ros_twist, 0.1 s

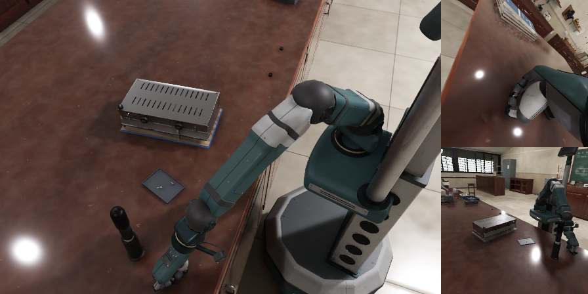R 298 646 -4, 0 0 -100, 37 93 0, 5, tips 17 32 106, 18 59 107, 7 44 68. Base. Camera 13 847 944, 34 -53 -78, -84 -53 -1

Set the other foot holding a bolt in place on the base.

twist: {linear: {x: 0.000, y: 0.000, z: 0.026}, angular: {x: 0.00, y: 0.00, z: 0.00}}
gripper: {position: 0.003}
thumb: {thumb_x: 0.000, thumb_y: 0.000, thumb_z: 0.000}
index: {index_x: 0.000, index_y: 0.000, index_z: 0.000}
middle: {middle_x: 0.000, middle_y: 0.000, middle_z: 0.000}
cmd_vel: {linear: {x: 0.000, y: 0.000}, angular: {z: 0.00}}
